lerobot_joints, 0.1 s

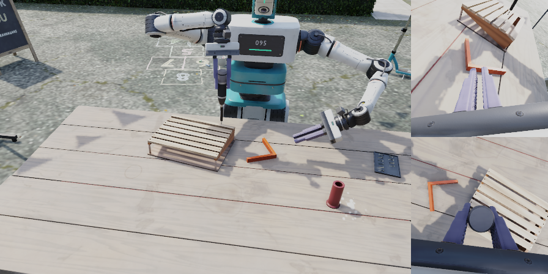R joints 115 45 -84 121 -81 92 -112, 419 -140 298, 34 7 -94, 17 -98 -1, 36. L joints 54 68 -73 95 -39 56 -58, 440 182 92, 5 -88 -48, -83 -30 47, 10. Torso joints 312. Base. Camera 1634 -20 875, -82 -13 -56, -15 99 0
{"right_j1.pos": 115.2, "right_j2.pos": 44.5, "right_j3.pos": -84.0, "right_j4.pos": 121.0, "right_j5.pos": -81.0, "right_j6.pos": 92.4, "right_j7.pos": -112.0, "right_grip.pos": 28, "left_j1.pos": 53.8, "left_j2.pos": 67.9, "left_j3.pos": -73.1, "left_j4.pos": 94.7, "left_j5.pos": -38.7, "left_j6.pos": 56.4, "left_j7.pos": -58.0, "left_grip.pos": 8, "t1.pos": 311.7, "forward.pos": 0.0, "left.pos": 0.0, "turn_left.pos": 0.0}

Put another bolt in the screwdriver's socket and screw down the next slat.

{"right_j1.pos": 116.2, "right_j2.pos": 54.0, "right_j3.pos": -84.3, "right_j4.pos": 124.6, "right_j5.pos": -80.2, "right_j6.pos": 93.7, "right_j7.pos": -116.1, "right_grip.pos": 16, "left_j1.pos": 59.3, "left_j2.pos": 71.8, "left_j3.pos": -75.9, "left_j4.pos": 93.7, "left_j5.pos": -44.7, "left_j6.pos": 60.6, "left_j7.pos": -40.8, "left_grip.pos": 8, "t1.pos": 311.6, "forward.pos": -0.1, "left.pos": 0.0, "turn_left.pos": 0.0}
